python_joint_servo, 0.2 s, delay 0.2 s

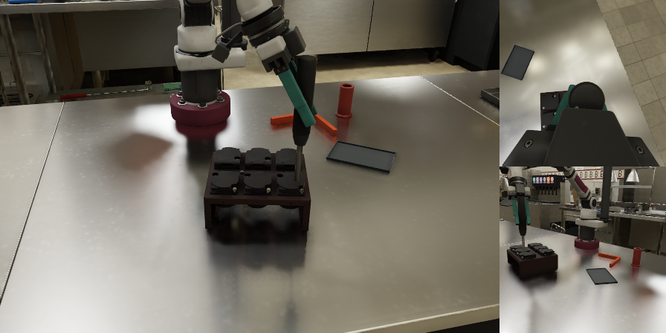R joints -1 44 60 8 77 -97, 559 114 230, 21 44 -87, 91 -41 1, 30. Camera 1201 -133 531, -84 19 -51, 22 98 1
arm.servo_j([-0.010, 0.777, 1.046, 0.137, 1.346, -1.696])
arm.gripper.move(0.030)

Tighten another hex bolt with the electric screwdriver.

arm.servo_j([-0.019, 0.821, 0.976, 0.133, 1.359, -1.683])
arm.gripper.move(0.001)
